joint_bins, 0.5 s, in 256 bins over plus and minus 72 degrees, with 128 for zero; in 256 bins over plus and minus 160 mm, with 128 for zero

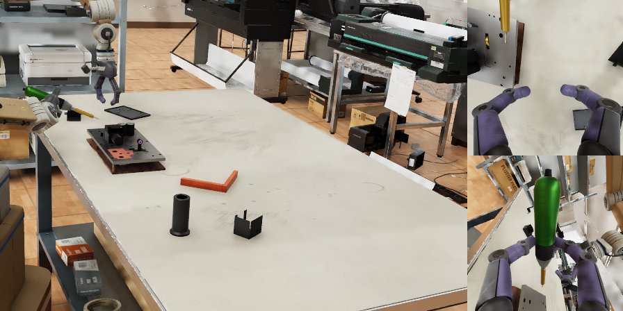R joints 40 30 -75 96 -21 25 58, 288 56 889, -11 99 -6, 37 9 93, 27, tips 0 -22 145, 0 21 146. L joints 100 24 -111 92 -66 5 108, 439 189 854, 8 -8 -99, -63 77 -11, 45, tips 0 32 131, 0 -30 131. Torso joints 473. Base. Camera 765 -1979 1457, 5 94 -33, 100 -2 8

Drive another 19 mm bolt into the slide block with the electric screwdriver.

112 148 148 163 139 96 177 24 128 128 128 128 128 128 113 151 145 169 159 83 193 94 128 127 127 128 128 128 125 128 128 128
